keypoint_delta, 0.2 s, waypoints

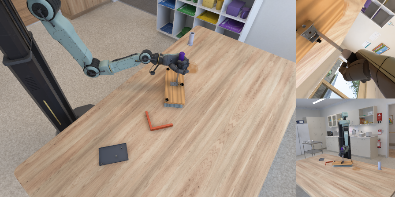R 232 735 796, 69 6 -72, 72 6 69, 0, tips 44 76 123, 27 49 77, 7 48 77, -13 45 71. Base. Camera 945, 0 78 63, 100 0 0

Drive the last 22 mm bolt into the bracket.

R499500497500500500500500500t500501499i500507493m500508495r500501497 B500500500
